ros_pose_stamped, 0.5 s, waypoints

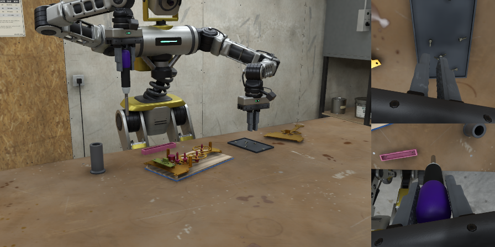R 387 -288 314, 0 0 -100, 25 -97 0, 34. L 458 177 67, 0 0 -100, -9 -100 0, 11. Base. Camera 1567 -702 450, -85 46 -25, 47 88 -1
right_pose: {position: {x: 0.3870, y: -0.2877, z: 0.3138}, orientation: {x: 0.992, y: 0.128, z: 0.001, w: 0.001}}
right_gripper: {position: 0.0344}
left_pose: {position: {x: 0.4585, y: 0.1766, z: 0.0672}, orientation: {x: -0.999, y: 0.046, z: -0.001, w: 0.001}}
left_gripper: {position: 0.0114}
base: {forward: 0.0000, left: 0.0000, turn_left: 0.000}

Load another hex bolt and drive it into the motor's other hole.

right_pose: {position: {x: 0.3868, y: -0.2876, z: 0.3148}, orientation: {x: 0.992, y: 0.128, z: 0.001, w: 0.001}}
right_gripper: {position: 0.0000}
left_pose: {position: {x: 0.4570, y: 0.1814, z: 0.0469}, orientation: {x: -0.999, y: -0.043, z: 0.000, w: 0.001}}
base: {forward: 0.0000, left: 0.0001, turn_left: 0.000}
